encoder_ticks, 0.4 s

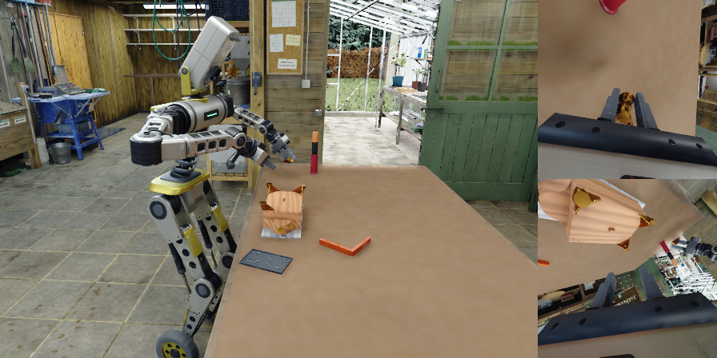R joints 82 67 -87 131 -85 36 5, 381 -81 257, 26 76 -60, -85 48 24, 42. L joints 97 124 -124 130 48 -34 -85, 302 462 121, 64 8 -76, 73 -35 58, 27. Torso joints 414. Base. Camera 850 -1301 646, -34 88 -32, 93 36 0
2980,2811,1060,3537,1083,2460,2100,42,3149,3459,639,3529,2590,1657,1077,27,414,0,0,2048

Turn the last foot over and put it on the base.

2798,2750,1115,3550,773,2179,2342,42,3173,3478,599,3561,2551,1758,1089,0,413,0,0,2048
